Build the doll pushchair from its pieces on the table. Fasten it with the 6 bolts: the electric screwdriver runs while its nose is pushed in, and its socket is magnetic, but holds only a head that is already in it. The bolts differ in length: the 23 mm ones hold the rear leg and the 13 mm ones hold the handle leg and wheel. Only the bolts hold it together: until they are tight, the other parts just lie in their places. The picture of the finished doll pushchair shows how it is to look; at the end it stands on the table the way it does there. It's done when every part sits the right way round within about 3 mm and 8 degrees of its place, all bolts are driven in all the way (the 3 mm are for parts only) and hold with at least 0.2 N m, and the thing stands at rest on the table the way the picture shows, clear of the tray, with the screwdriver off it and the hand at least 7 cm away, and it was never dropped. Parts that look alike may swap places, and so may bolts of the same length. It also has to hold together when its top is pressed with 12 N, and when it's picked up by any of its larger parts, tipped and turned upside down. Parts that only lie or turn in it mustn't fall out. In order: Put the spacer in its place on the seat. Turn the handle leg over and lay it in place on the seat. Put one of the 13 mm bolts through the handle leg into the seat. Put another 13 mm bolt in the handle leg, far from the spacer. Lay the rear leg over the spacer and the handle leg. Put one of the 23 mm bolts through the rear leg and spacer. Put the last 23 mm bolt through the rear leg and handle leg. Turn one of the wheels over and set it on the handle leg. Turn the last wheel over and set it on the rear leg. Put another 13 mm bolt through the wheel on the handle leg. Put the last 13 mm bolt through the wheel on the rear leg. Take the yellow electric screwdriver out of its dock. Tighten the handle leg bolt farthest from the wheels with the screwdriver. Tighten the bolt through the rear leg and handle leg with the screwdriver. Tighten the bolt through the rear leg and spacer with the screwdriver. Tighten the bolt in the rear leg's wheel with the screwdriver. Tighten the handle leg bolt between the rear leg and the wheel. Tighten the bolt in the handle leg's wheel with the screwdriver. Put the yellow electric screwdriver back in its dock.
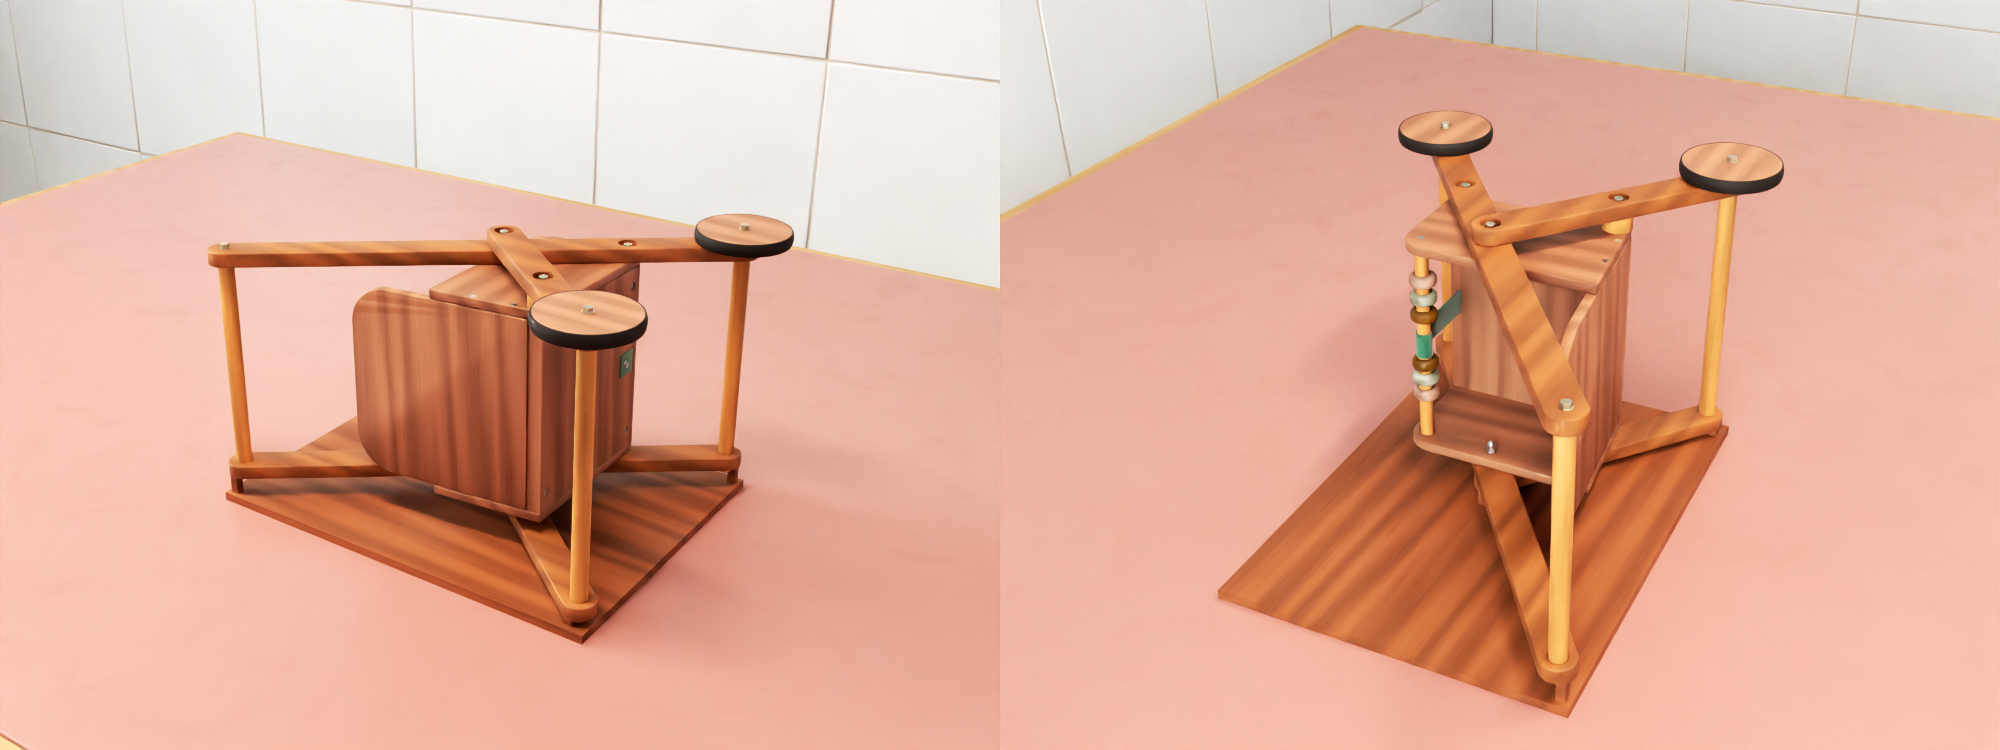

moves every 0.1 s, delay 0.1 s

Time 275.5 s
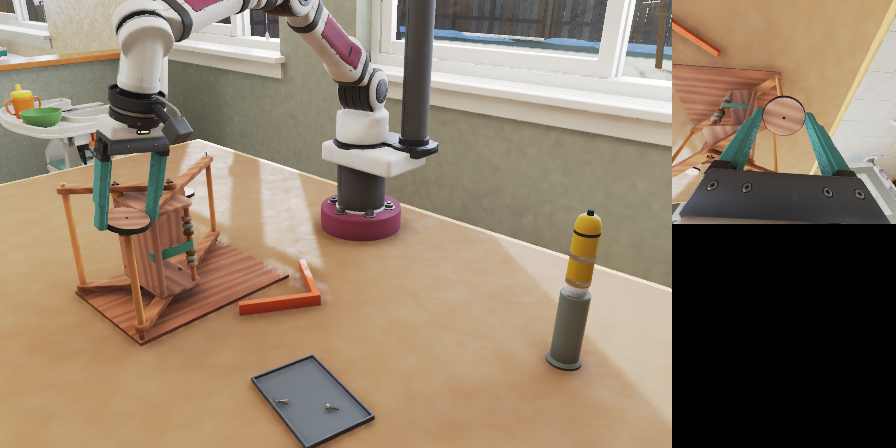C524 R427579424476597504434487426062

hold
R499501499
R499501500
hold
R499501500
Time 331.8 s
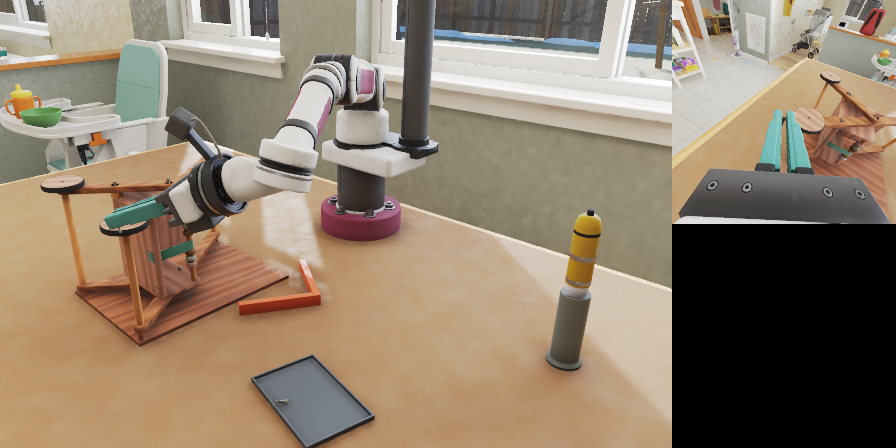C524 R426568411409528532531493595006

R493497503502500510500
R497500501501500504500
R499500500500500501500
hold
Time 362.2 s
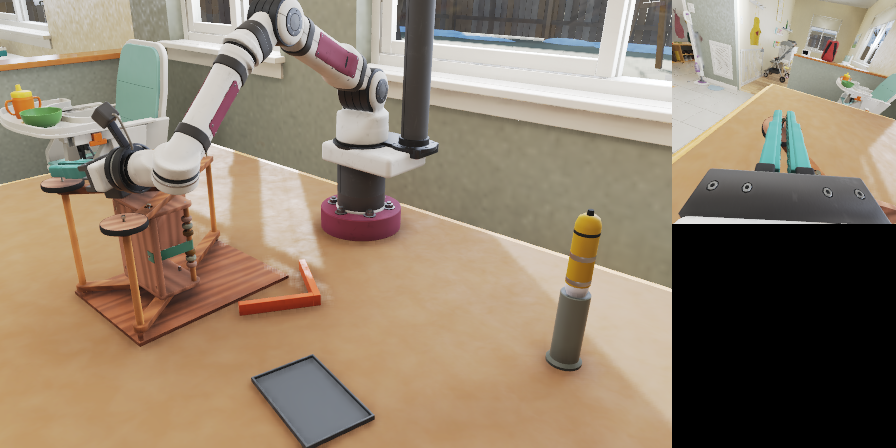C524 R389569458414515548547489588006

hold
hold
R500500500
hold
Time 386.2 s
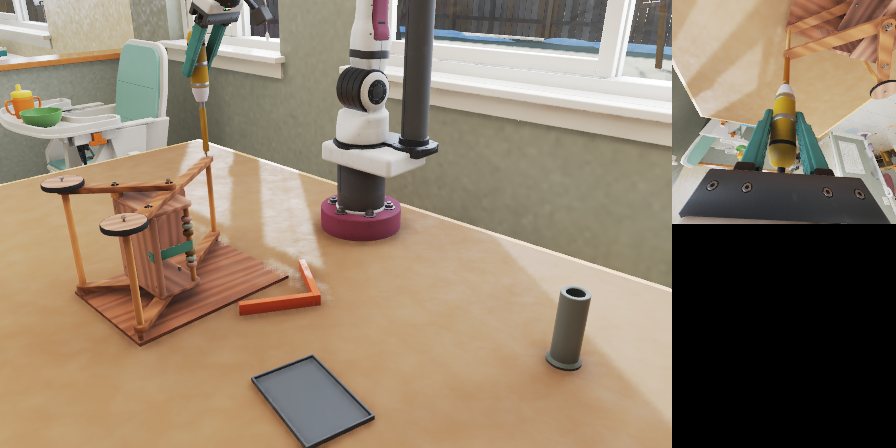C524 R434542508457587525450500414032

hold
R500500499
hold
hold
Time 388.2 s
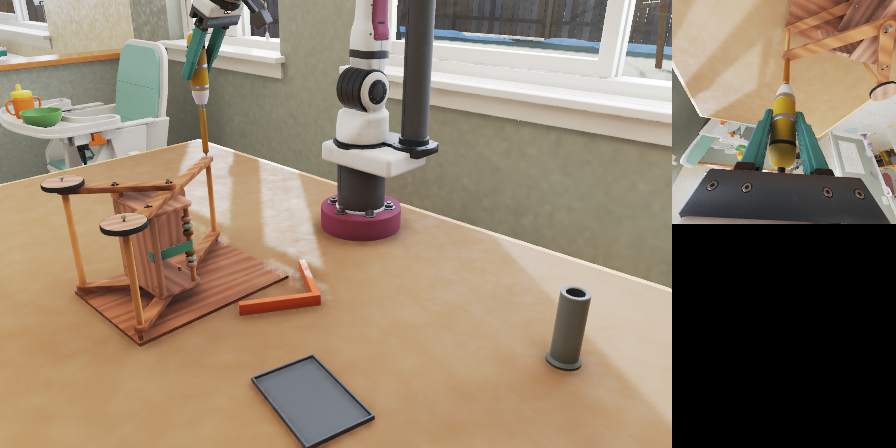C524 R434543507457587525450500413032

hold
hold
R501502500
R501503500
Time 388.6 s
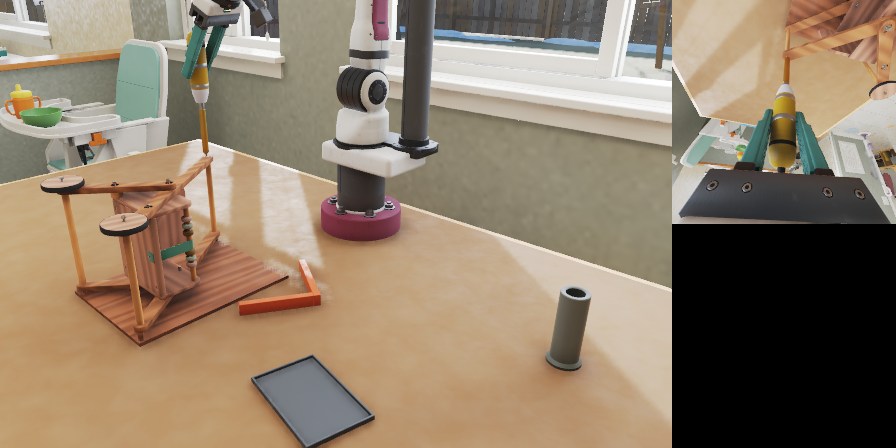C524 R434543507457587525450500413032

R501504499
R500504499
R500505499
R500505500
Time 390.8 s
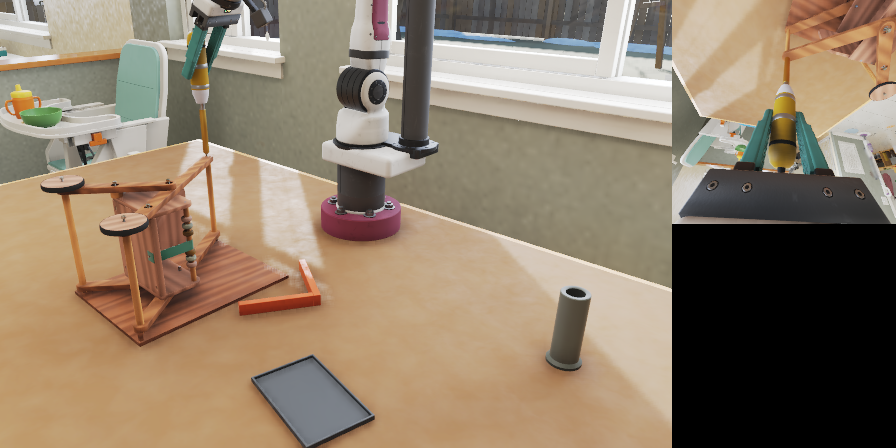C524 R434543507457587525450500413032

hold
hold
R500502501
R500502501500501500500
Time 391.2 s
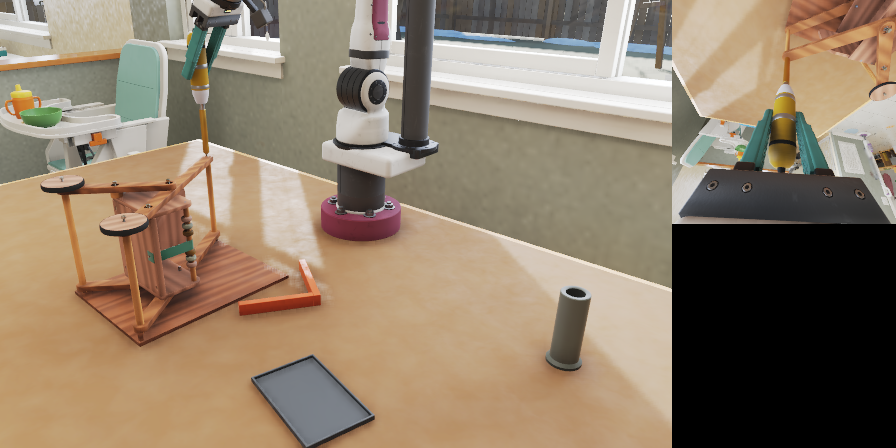C524 R434543507457587525450500413032

hold
hold
hold
R499501500
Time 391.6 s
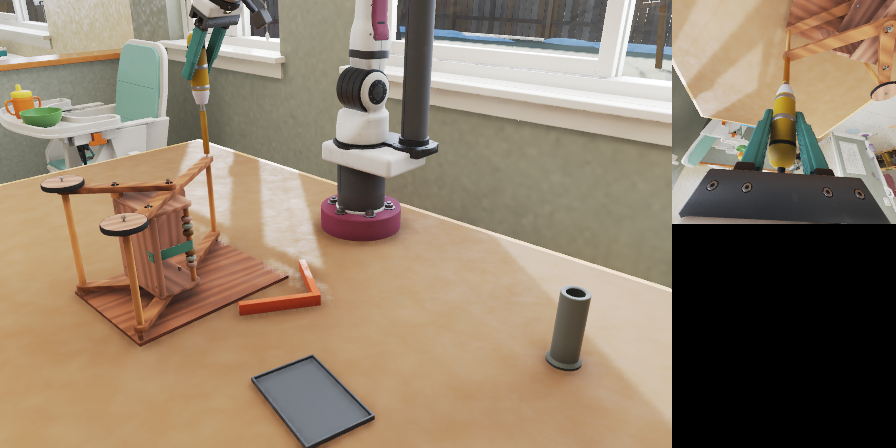C524 R434543507457587525449500414032

R499502500
R499503500
R500503500
R500504501
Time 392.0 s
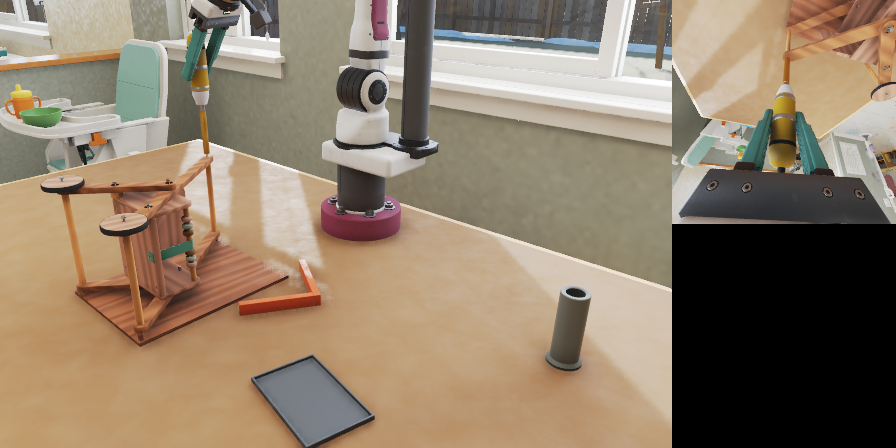C524 R434544507457587525449500414032

R500504501
R500504501
R500505500
R500505500
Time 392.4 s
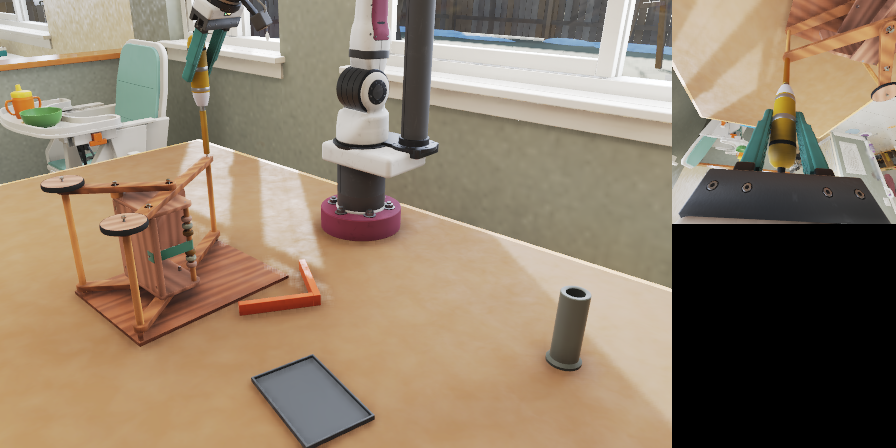C524 R434544508457587525450500414032

R499505500
hold
hold
R500506501
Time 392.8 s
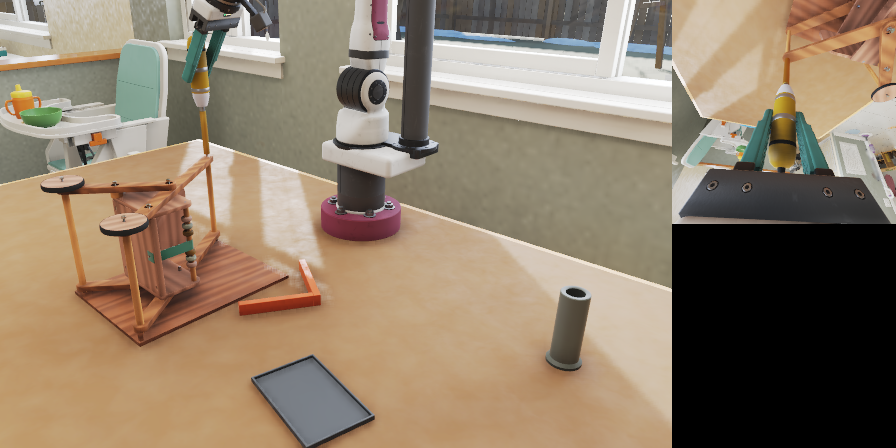C524 R434544507457587525450500414032

hold
R499506501
R499506500
hold
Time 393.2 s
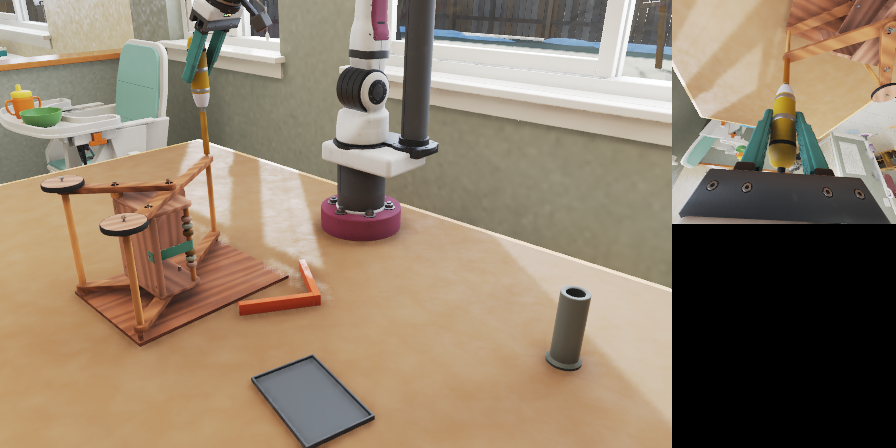C524 R434545507457587525450501414032

R499507501
hold
hold
hold
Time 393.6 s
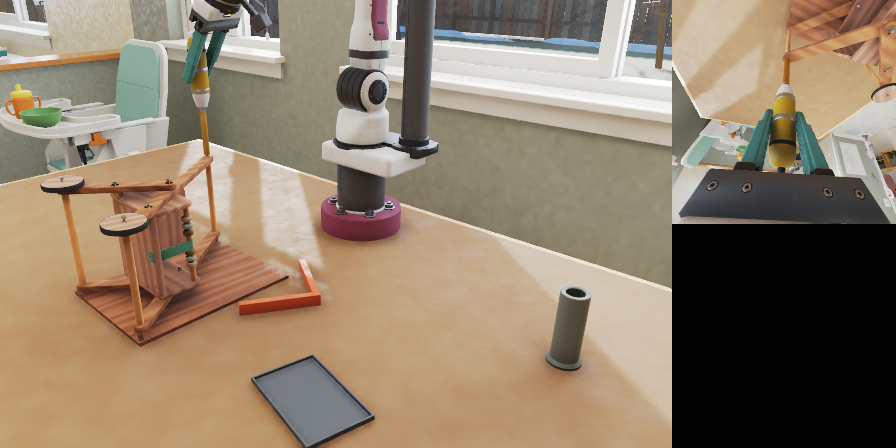C524 R434545507457587525450500414032

hold
R499507501
hold
R499507501
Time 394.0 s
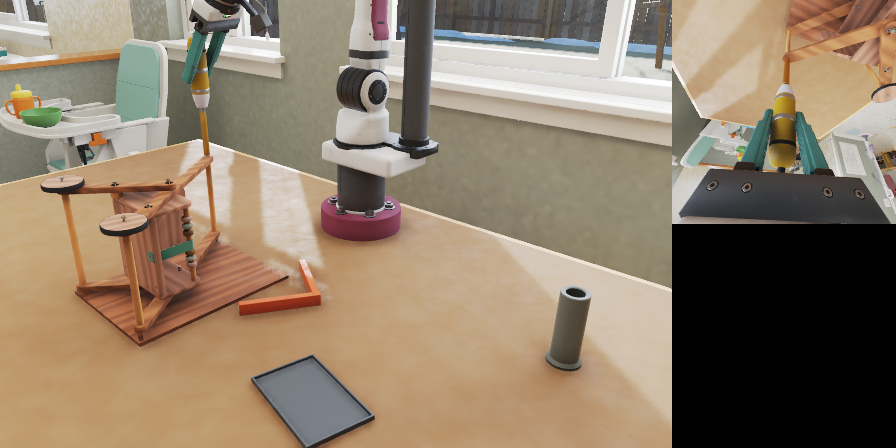C524 R434545507457587525450500414032

R499508500
hold
hold
R500499501
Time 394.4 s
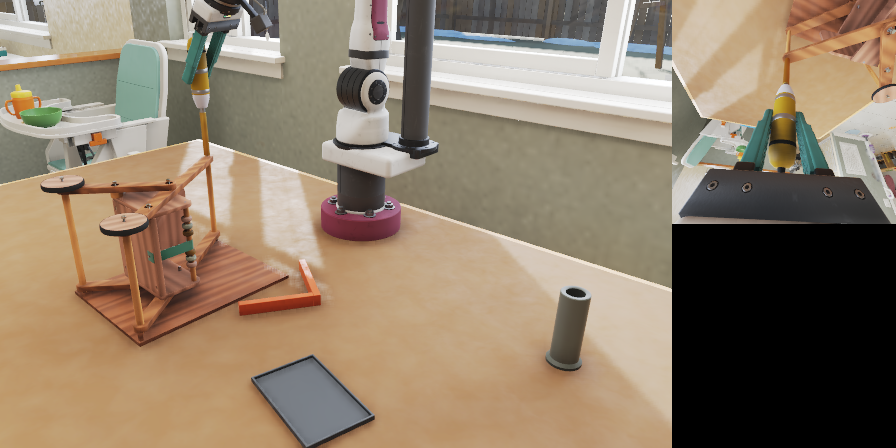C524 R434545507457587526450501414032

hold
hold
R499502500500500500500
hold
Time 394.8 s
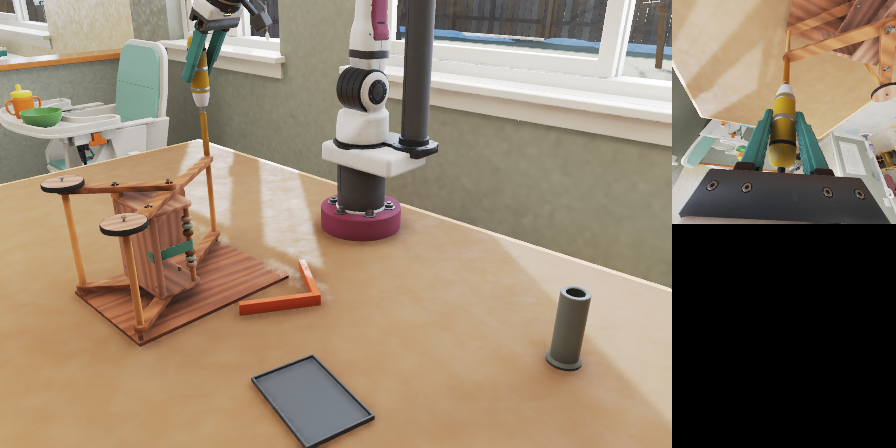C524 R434544507457587525450500414032

hold
hold
R500501501
R500499501
R499498500
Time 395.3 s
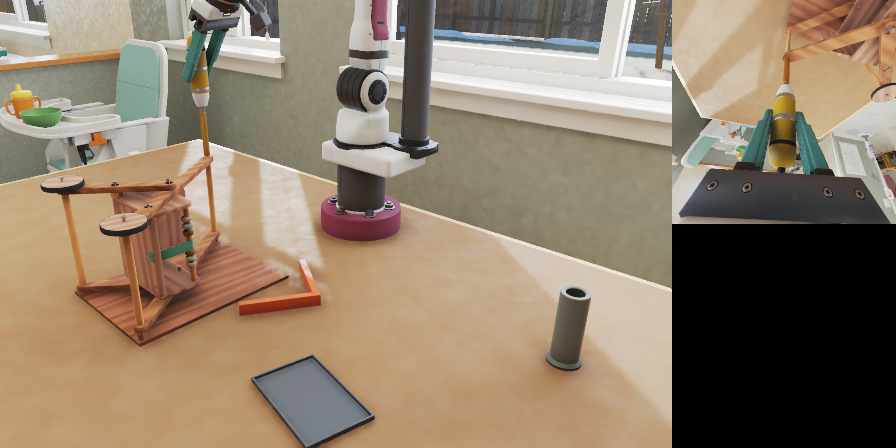C524 R434544508458587525450500414032

R499498500
hold
R500498499
R500499499500500501500
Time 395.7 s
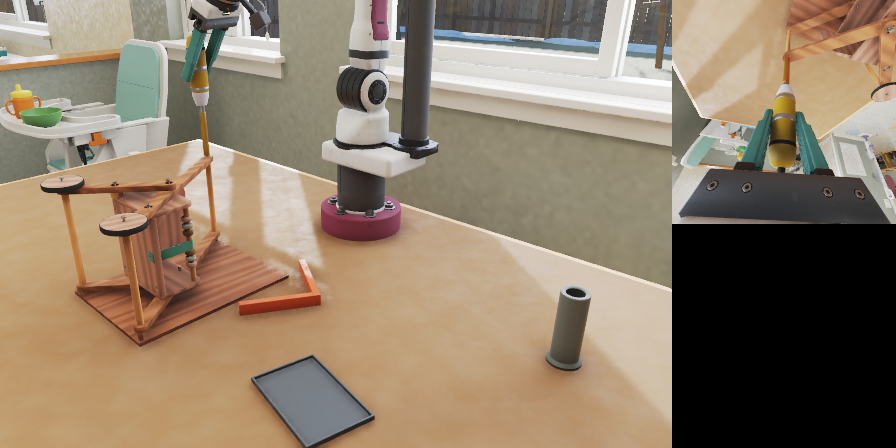C524 R434544508458587525450500414032

R499500499
R499501499
hold
R500502500
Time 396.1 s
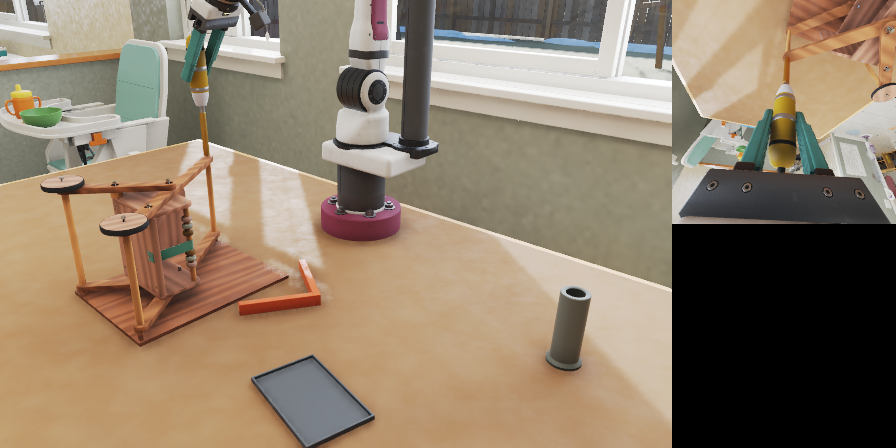C524 R434544507458587526449501414032

R500503500
R500503500
R500504500
hold
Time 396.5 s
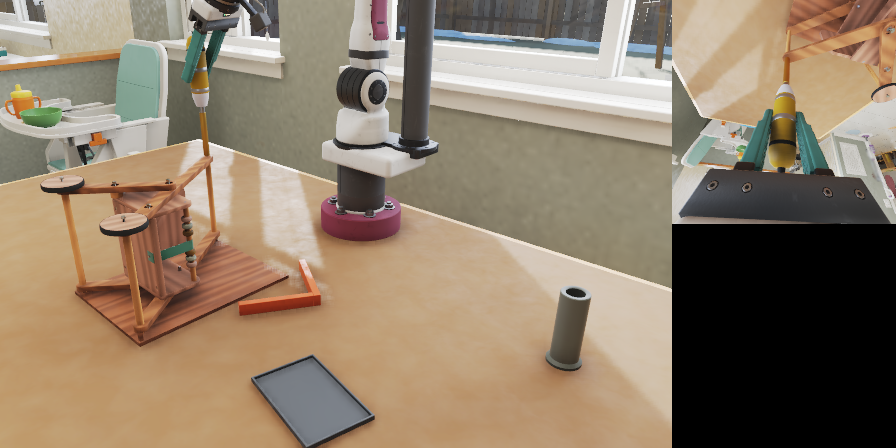C524 R434545507458587526450501414032

hold
R499504500
hold
hold
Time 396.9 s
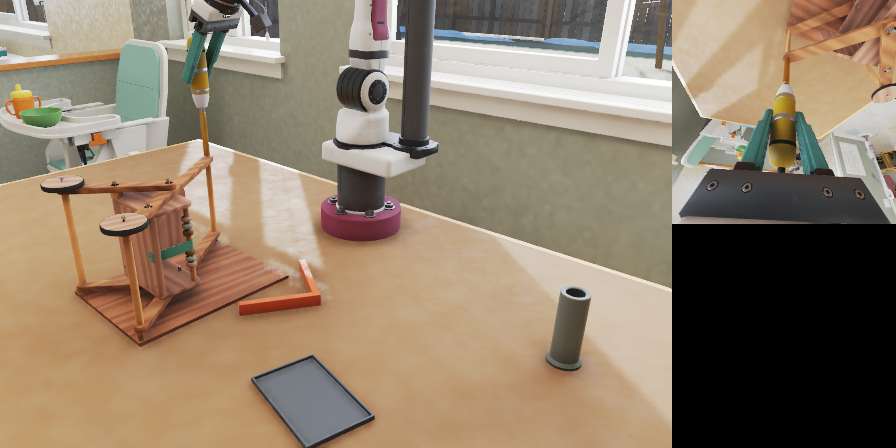C524 R434545507458587526450501414032

hold
hold
R500504500
hold
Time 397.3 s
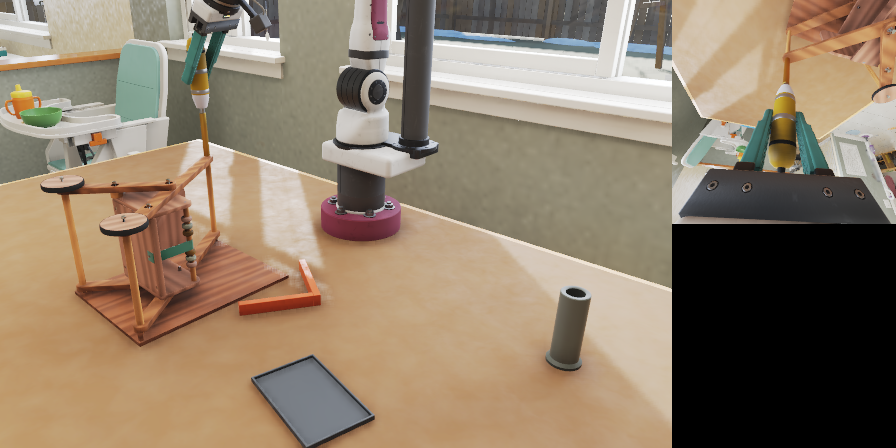C524 R434545507458587526450501414032

hold
hold
R499504500
hold
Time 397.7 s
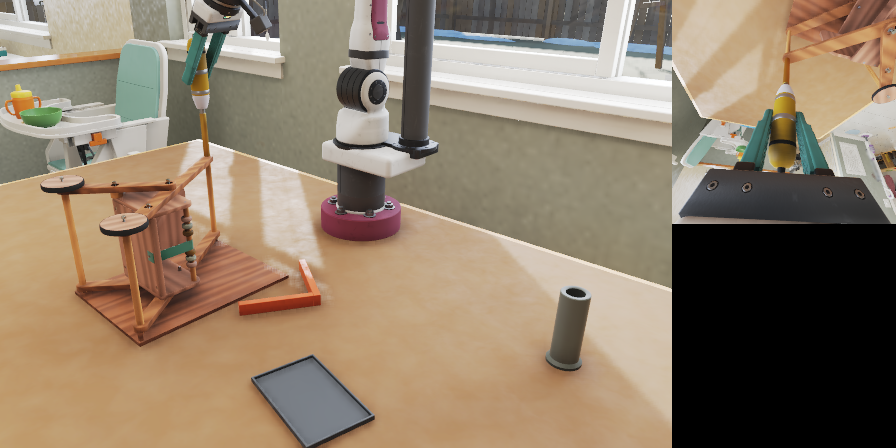C524 R434545507457587526450501414032

hold
R501504500
hold
R500504499
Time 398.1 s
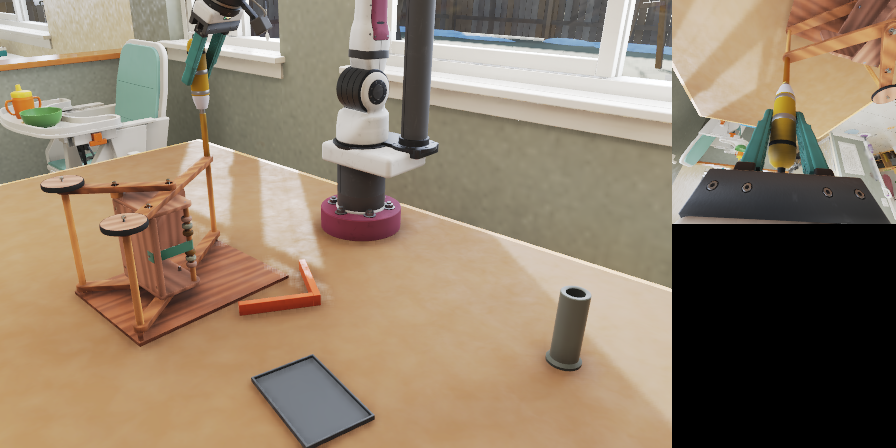C524 R434545507457586526450501414032

hold
R500505499
hold
hold
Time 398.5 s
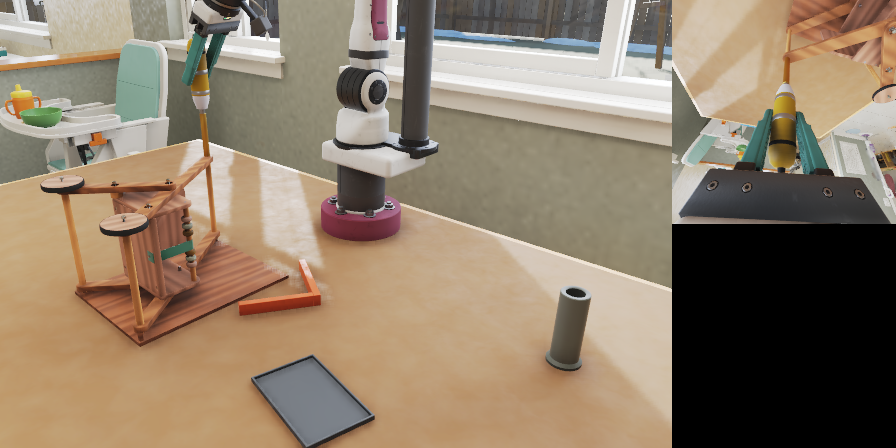C524 R434545507457586526450501414032

R500506500
hold
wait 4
R500507500
hold
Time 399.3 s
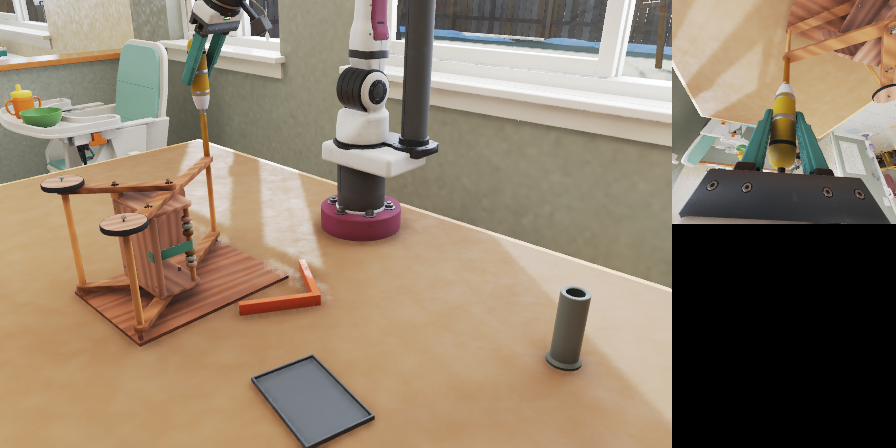C524 R434545507457586526450501414032

R500499500500500500500
hold
hold
hold
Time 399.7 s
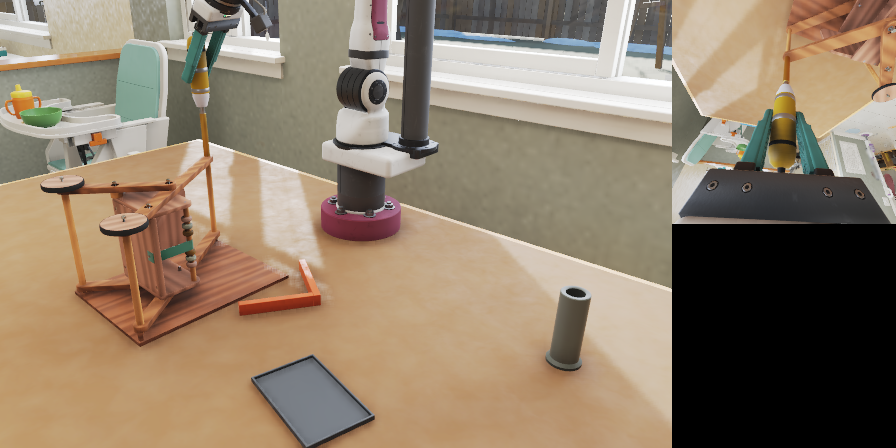C524 R434545507457586526450501414031

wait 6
R499503499501500499500
R498504498502500499500
R497505496504500498500
R495505493506500496500
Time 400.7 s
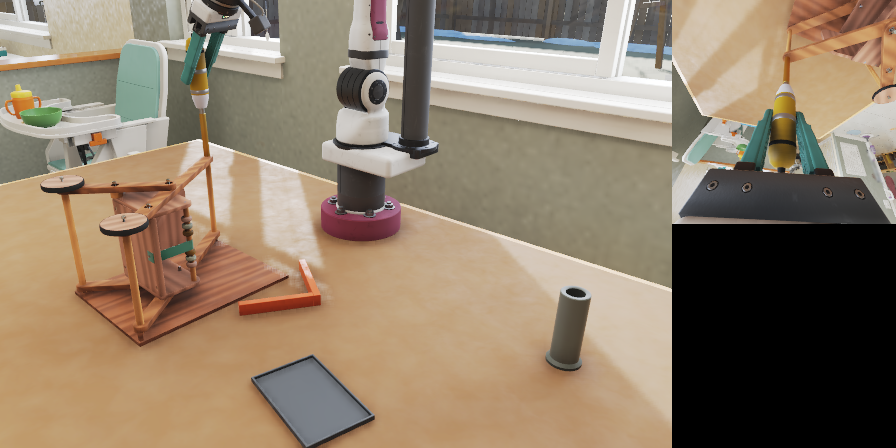C524 R433545507458586528450504413031

R494506491508501495500
R494506490509501494500
R494506489509500494500
R493507489509499494500
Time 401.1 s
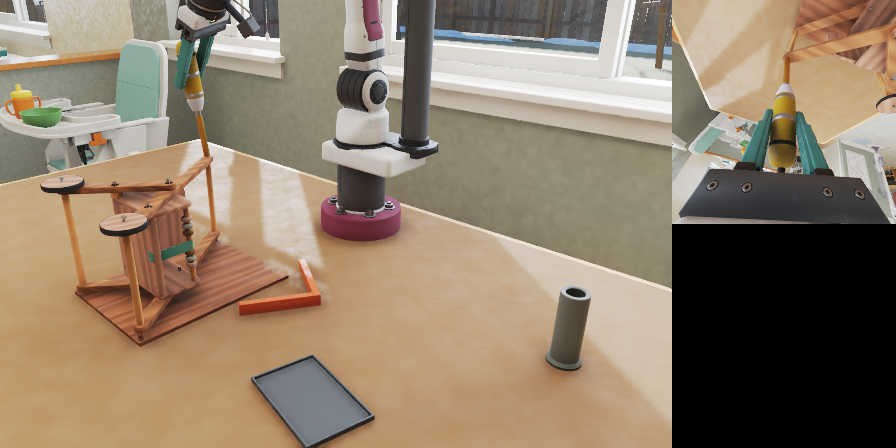C524 R431546502465585539450518415032

R493507489509499494500
R493507489508500494500
R493507490508500494500
R494507491507500495500
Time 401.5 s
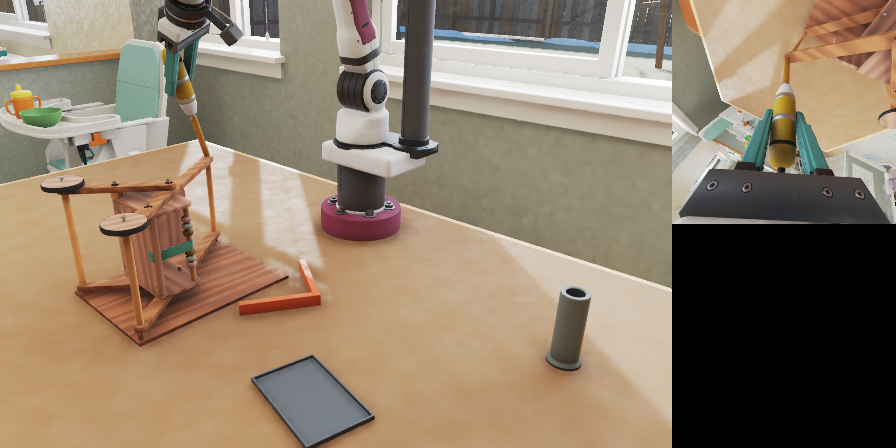C524 R428547497472581551453535419031

R496504494504500497500
R498499497501499499500
R498493497498497499500
R498488494496494498500
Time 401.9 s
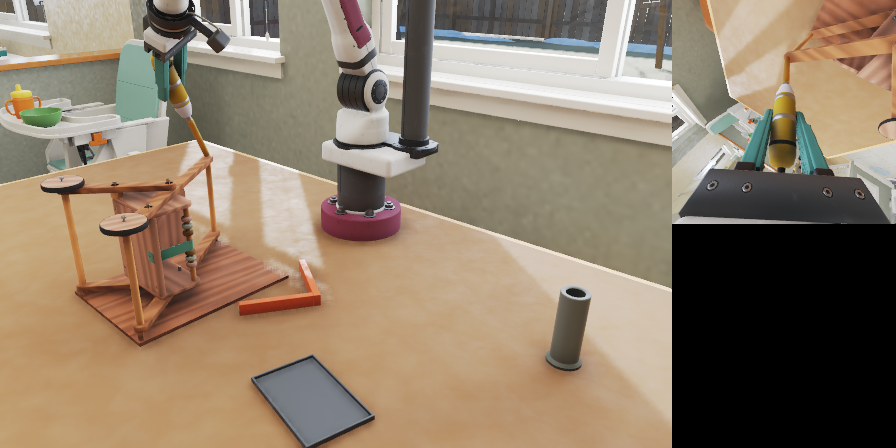C524 R426547495475579556455542421031

R497485486493487497500
R496485477490480496500
R498485468487473496500
R499485462484469498500
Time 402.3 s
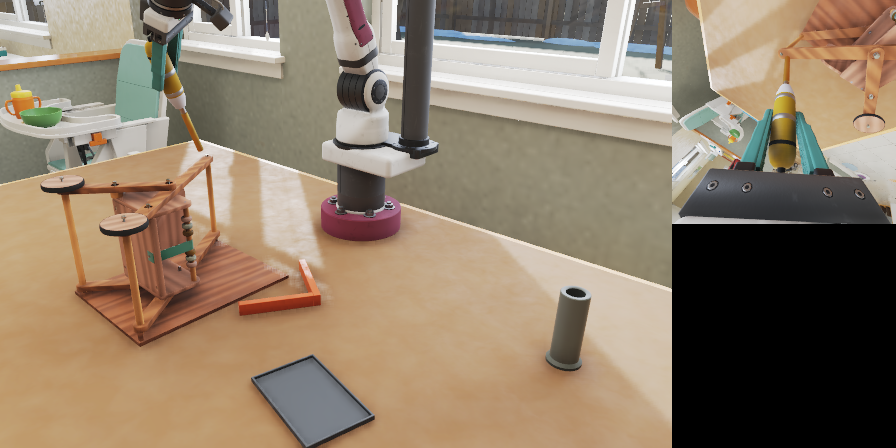C524 R425541486468588536482531407031

R501487457483467501500
R502490455482468503500
R503493458483473505500
R503496464486479505500
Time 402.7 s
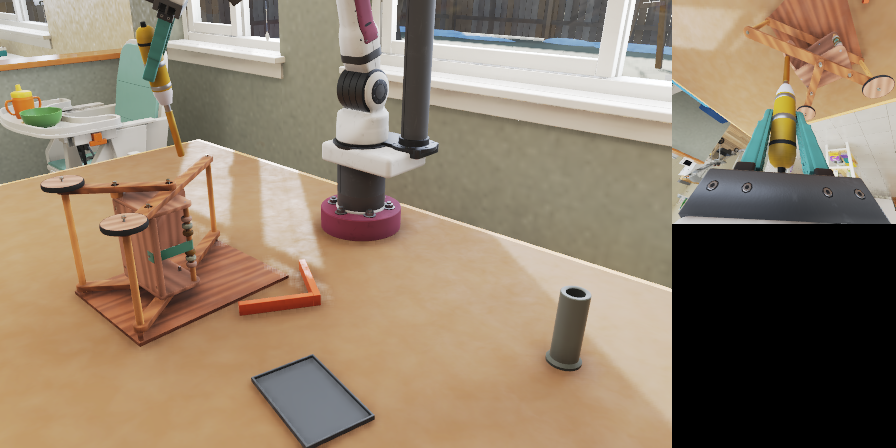C524 R426537470458591501520510403031

R502500475490486504500
R501503485493492503500
R501504493497496502500
R501504498
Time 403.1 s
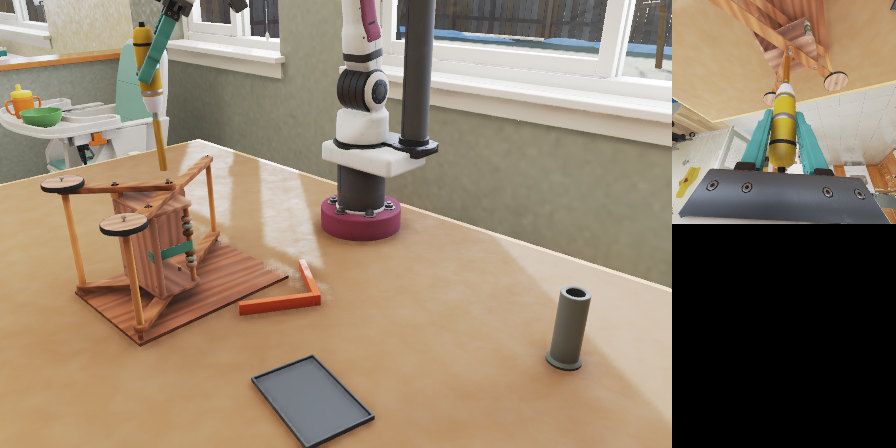C524 R426538460454587481537500407032

hold
hold
hold
hold
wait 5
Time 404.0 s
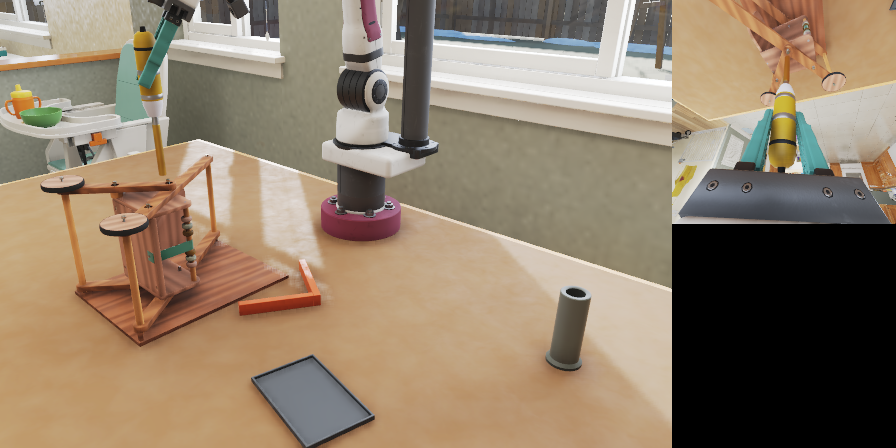C524 R426538460454587481538500407032

hold
R501500501
R502501502
R503502502499500501500
R504503502
R504503501
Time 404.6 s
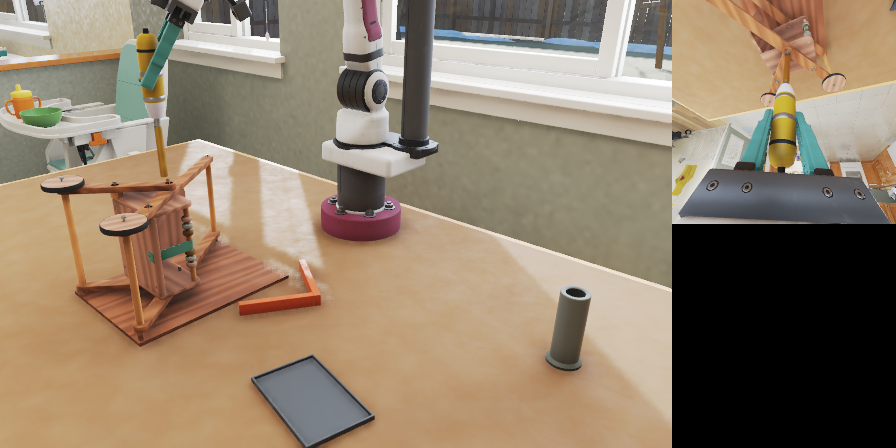C524 R428540461453586480538499407032

R502502501
R501501501
R500501501
R500502500
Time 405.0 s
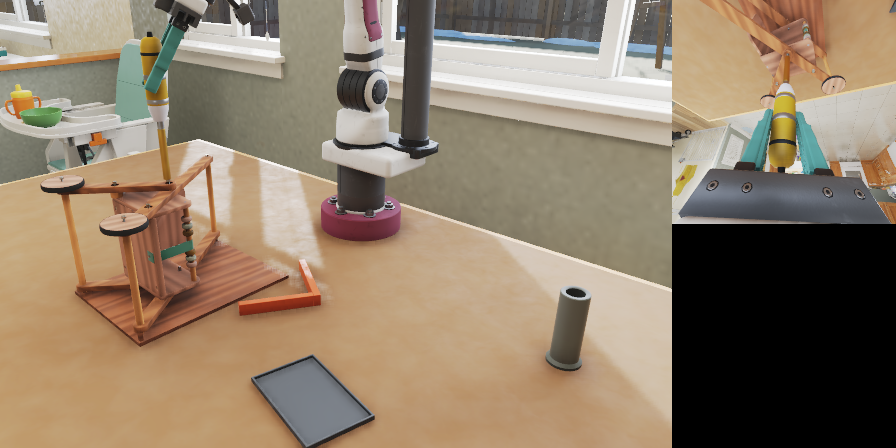C524 R428540461453586480538499407032

hold
hold
R500502500
hold
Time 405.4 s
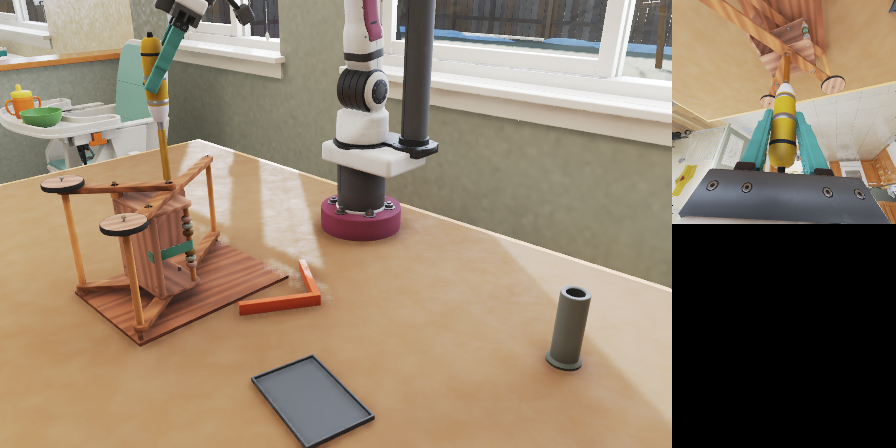C524 R428541461454586480538499407032

hold
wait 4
R500501500
R500500500
R499500500
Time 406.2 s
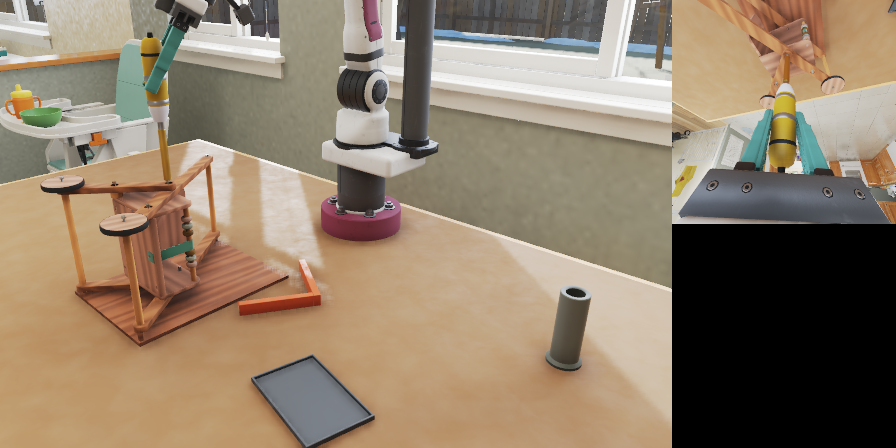C524 R428541461454586480538499407032

hold
hold
R499501501
R499502501
